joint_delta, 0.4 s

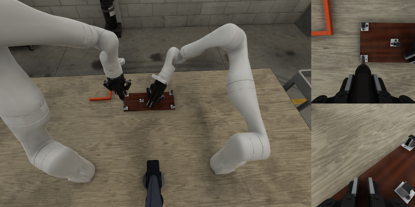R joints 0 70 -34 76 -13 67 126, 421 -2 39, -61 51 -61, 64 77 0, 13. L joints 27 19 -1 110 2 48 -29, 411 152 178, 5 0 -100, 0 -100 0, 28. Camera -90 -4 813, 55 -3 -84, -5 -100 0

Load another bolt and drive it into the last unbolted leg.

R500501501502501495500500 L499501500504500496501472
